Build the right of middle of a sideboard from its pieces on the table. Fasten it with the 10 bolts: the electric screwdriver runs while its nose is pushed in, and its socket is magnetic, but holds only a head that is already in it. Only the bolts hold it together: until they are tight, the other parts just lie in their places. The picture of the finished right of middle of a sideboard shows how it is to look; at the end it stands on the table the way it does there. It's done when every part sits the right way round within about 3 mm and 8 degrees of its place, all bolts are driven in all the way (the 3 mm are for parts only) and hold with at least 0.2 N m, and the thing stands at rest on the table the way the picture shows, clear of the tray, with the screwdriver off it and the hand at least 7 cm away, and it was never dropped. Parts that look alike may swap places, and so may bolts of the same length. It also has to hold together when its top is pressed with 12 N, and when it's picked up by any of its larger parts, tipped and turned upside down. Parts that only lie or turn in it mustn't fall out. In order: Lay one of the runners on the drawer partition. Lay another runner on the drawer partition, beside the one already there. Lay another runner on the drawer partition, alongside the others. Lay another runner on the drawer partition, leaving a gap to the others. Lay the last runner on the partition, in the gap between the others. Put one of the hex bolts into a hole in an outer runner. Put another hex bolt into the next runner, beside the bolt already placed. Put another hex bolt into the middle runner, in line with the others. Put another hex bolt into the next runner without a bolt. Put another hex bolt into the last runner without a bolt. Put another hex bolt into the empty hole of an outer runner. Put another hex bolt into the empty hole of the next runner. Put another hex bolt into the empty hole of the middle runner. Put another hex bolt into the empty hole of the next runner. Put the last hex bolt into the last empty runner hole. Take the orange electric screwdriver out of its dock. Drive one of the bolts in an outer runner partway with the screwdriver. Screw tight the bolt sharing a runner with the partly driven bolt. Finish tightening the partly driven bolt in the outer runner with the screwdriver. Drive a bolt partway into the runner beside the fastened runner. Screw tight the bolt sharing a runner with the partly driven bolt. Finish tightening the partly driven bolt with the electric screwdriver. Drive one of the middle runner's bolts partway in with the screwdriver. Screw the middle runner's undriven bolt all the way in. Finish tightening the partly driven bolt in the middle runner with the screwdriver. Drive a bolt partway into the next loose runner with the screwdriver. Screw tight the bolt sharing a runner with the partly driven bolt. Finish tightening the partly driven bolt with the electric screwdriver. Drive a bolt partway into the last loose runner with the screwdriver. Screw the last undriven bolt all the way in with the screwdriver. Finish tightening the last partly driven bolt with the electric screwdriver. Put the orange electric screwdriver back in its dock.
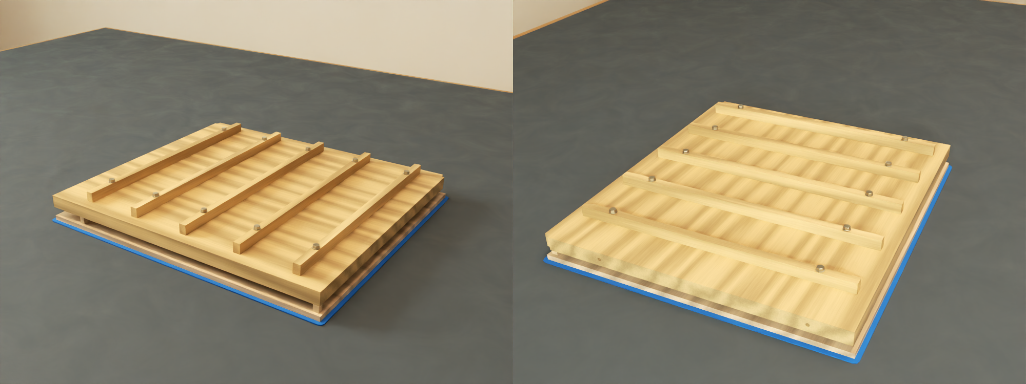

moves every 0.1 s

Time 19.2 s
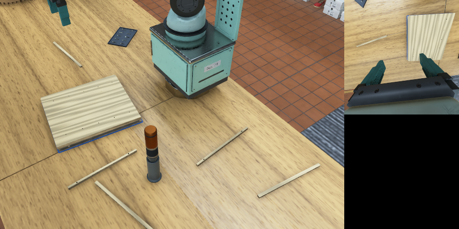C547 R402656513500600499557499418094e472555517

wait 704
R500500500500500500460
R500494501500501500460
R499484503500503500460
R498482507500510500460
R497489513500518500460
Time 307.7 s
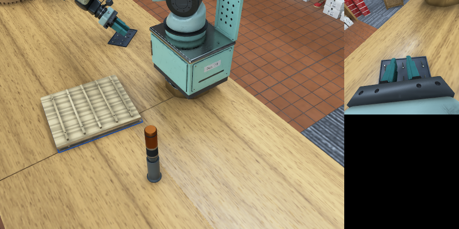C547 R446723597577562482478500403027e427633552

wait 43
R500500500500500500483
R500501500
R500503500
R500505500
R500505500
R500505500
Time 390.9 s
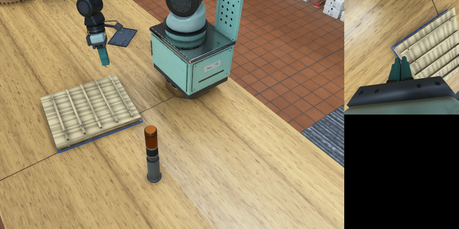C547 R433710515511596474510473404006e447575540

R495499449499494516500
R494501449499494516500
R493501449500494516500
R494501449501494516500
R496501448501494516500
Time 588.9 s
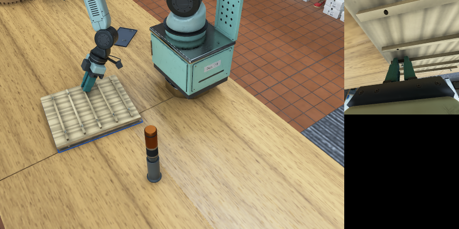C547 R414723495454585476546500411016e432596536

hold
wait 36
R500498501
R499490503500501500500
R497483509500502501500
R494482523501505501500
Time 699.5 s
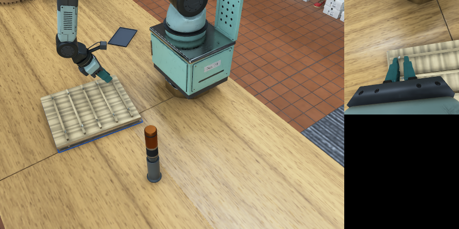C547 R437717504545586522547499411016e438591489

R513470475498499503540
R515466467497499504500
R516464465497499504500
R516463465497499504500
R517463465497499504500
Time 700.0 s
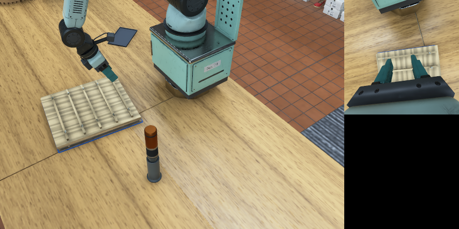C547 R445697486537591519548498413056e455573486

R517466465497499504500
R518469464497499504500
R518470461497499504500
R518471460497499504500
R518473459497499504500
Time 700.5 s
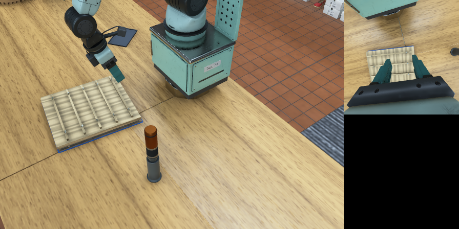C547 R454681466529595515551498414056e474560486

R518476460497499505500
R519478458497499505500
R520480457496499505500
R521482454496499505500
R522486454497499505500
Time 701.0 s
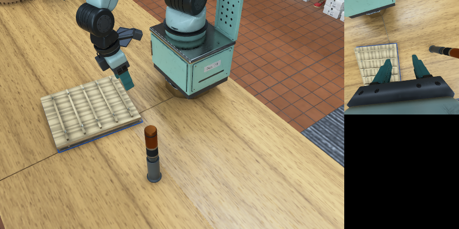C547 R465670442519598509553498415056e487556485

R523490453496498506500
R522493453496498506500
R522495452496499506500
R522498453496499506500
R521502455497498506500
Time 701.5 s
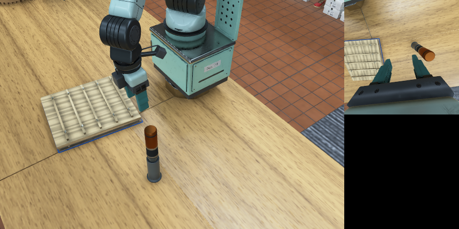C547 R477667417508600504555499417056e494558476

R519505458497498505500
R517506463497499505500
R514505470497500504500
R510505478498499503500
R506505487
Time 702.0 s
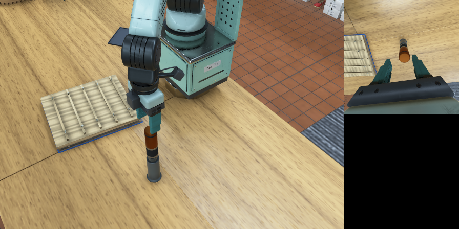C547 R484670400500600500557500418056e499564465

R504504493
R502503497499500500500
hold
hold
hold
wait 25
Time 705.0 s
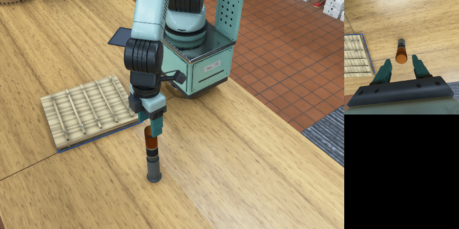C547 R485671399500600499557500418056e499565464

R500505500
R500513500
R500522500
R499529500
R500531500
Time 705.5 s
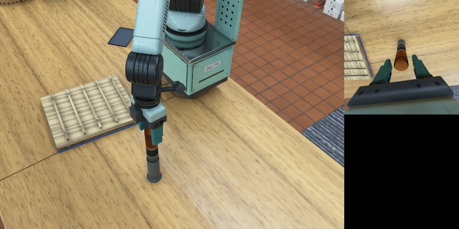C547 R485681399500600500557500418056e498568460

R501531501
R501527501
R500521500
R500513500
R500506500
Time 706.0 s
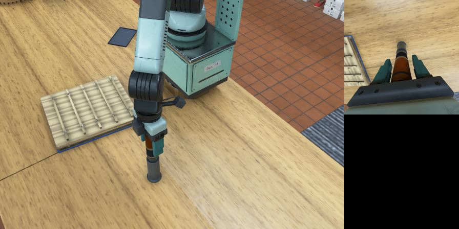C547 R485693399500600500557500418056e497574454

R500501500
R500500500500500500460
R500500500500500500460
R500500500500500500460
R500500500500500500460
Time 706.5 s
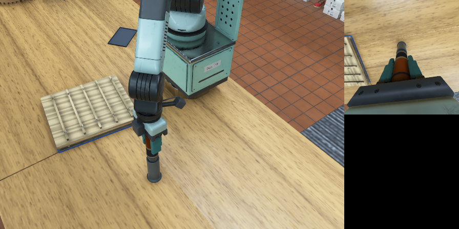C547 R485693399500600500557500418035e497574453

R500499500500500500465
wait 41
R500498500
R500489500
R500477500
R500465500
R500457500
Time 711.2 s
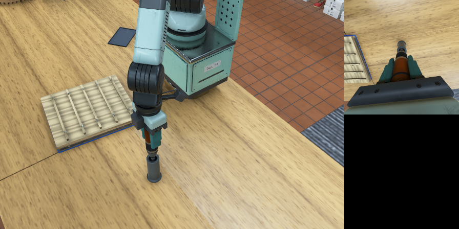C547 R485684400500600500557500418035e498570458

R500450499
R499449501
R493458515
R486470531
R482481542
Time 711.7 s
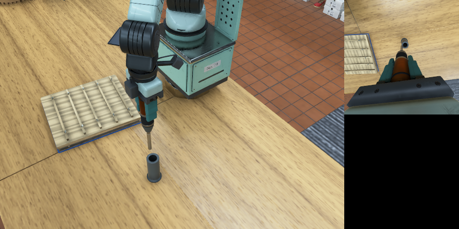C547 R482662406500600499557499418035e499559472

R482489547
R482497548
R481501549
R480506549
R480509549
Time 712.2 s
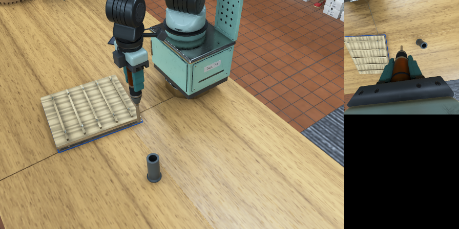C547 R472661432500600499557499418035e499551490

R481513547
R481515548
R483518545
R485520540
R488519534
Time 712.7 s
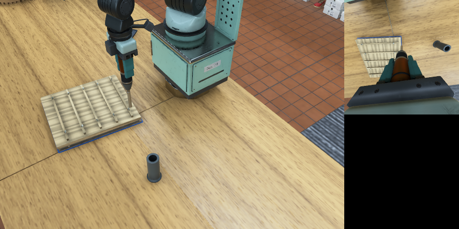C547 R463670456500600499557499418035e496549497

R490516527
R493513518
R496510511
R498506505
R499504501
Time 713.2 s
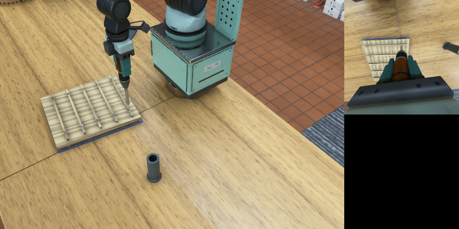C547 R459677465500600499557499418035e492550496

hold
hold
hold
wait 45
R499500500
R498504500500500499500
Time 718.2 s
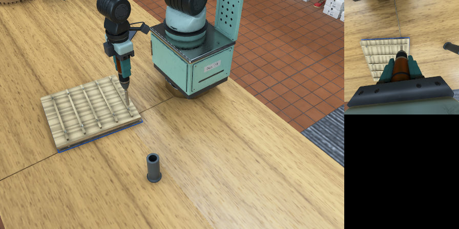C547 R459678465500600499557500418035e492551495

R497507500500500498500
R496508501500500497500
R497506501
hold
R500500500
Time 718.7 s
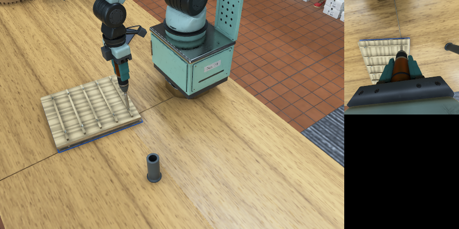C547 R458682465503600499557498418035e487552493

hold
R500499500
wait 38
R499500501499500499500
R499501501
hold
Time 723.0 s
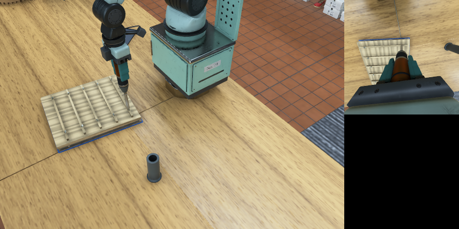C547 R458682466504600499557496418035e486553493

hold
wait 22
R500501500
R500502500
hold
R500500500500507500500
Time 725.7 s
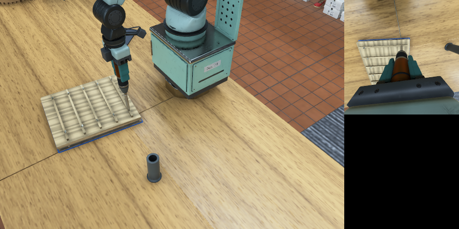C547 R458683466504600498556496417035e485553492

R500499500501520500500
R501499500501530501500
R501499500501534501500
R502499499501534501500
R502499499502535501500
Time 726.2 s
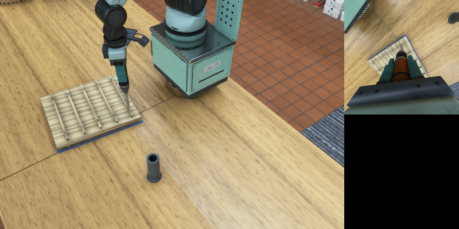C547 R459683465503600499501499400035e488553490

R502499499501535501500
R502499499501534501500
R502499499501535502500
R502499500501535502500
R502499500500535501500
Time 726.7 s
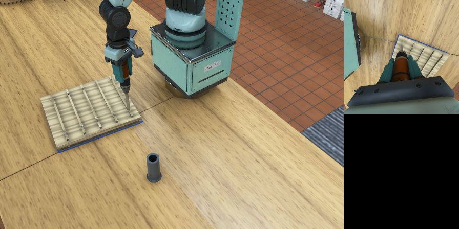C547 R460683465500600500441500419035e493553486

R501499500500534501500
R500499500500528500500
R500499500500515500500
hold
hold
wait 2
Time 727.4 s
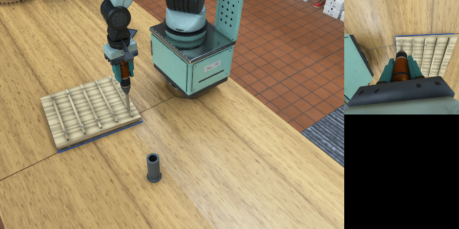C547 R460683465499600500418500443035e496553484

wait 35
R500500500
R500501500
R500502500
hold
R501503501
R501503500
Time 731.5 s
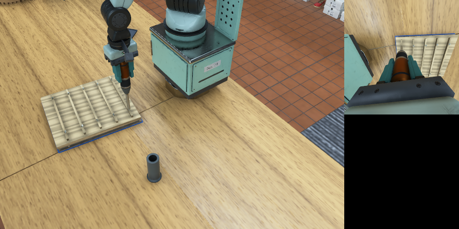C547 R460684465499600500418499443035e495554484

R500503500
R500503500
R500503500
hold
hold
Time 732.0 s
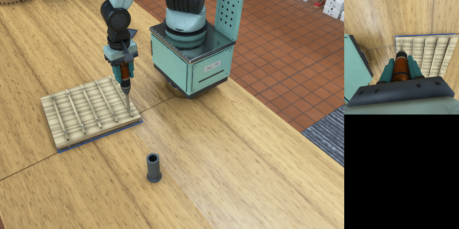C547 R460684465499600500418500443035e495554484

hold
hold
R500503500
hold
hold
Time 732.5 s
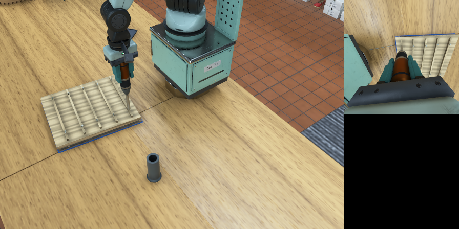C547 R460684465500600500418500443035e495554483

hold
hold
hold
hold
hold
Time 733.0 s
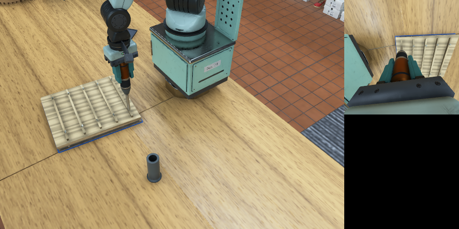C547 R460684465500600500418500443035e495554483

hold
hold
R500503500
hold
hold
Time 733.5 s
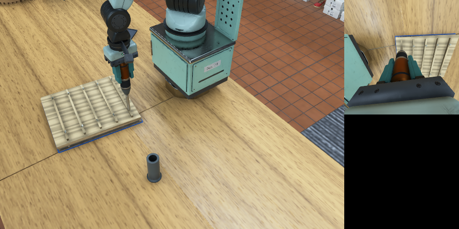C547 R460684465500600500418500443035e495554483

hold
hold
hold
hold
hold
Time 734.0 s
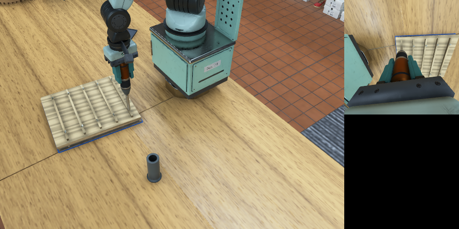C547 R460684465500600500418500443035e495554483

hold
hold
hold
hold
hold
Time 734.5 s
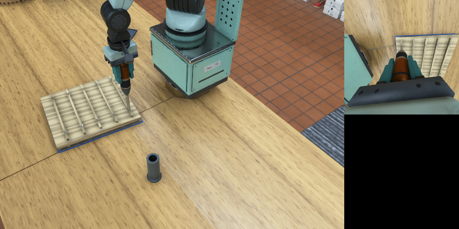C547 R460684465500600500418500443035e494554483

hold
hold
hold
hold
hold
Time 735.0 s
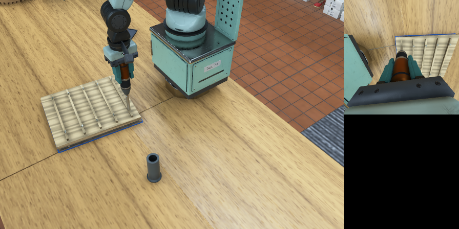C547 R460685465500600500418500443035e494554483

hold
hold
hold
hold
hold
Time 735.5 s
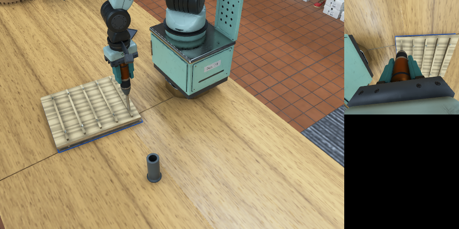C547 R460685465500600500418500443035e494554483

hold
hold
hold
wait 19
R500500500
R500495500
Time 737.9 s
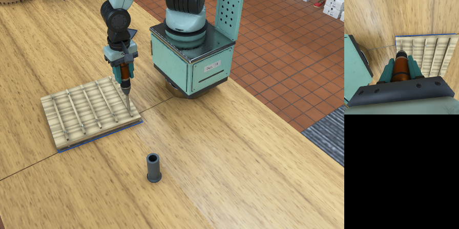C547 R460684465500600500418500443035e495554483

R499488501
R494482508
R487479516
R478483528
R472489538
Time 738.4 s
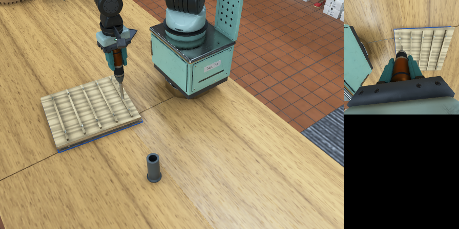C547 R453676474499600500418499443035e496550492

R472495544
R473498548
R476501548
R479503547
R486505541
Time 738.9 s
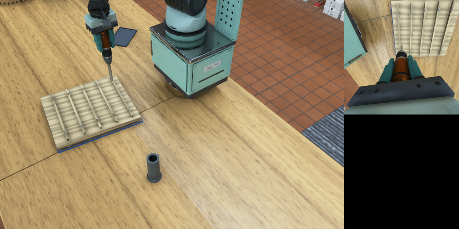C547 R440676499499600500418499443035e488550499

R491507534
R495509523
R497510512
R499508504
R500505501
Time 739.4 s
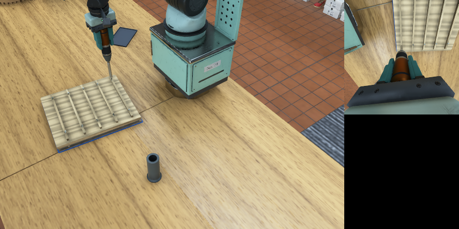C547 R438681508499600500418499443035e481553501

R500502500
hold
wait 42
R500500500
R500501501499500500500
hold
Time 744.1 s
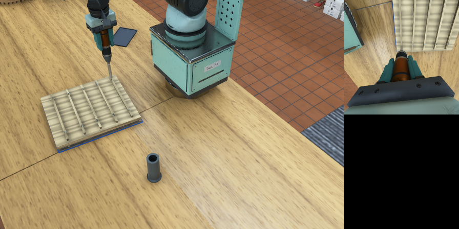C547 R438682508499600499418499443035e479553501

hold
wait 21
R500500500
R500501500
R500501500
R500500500500499500500
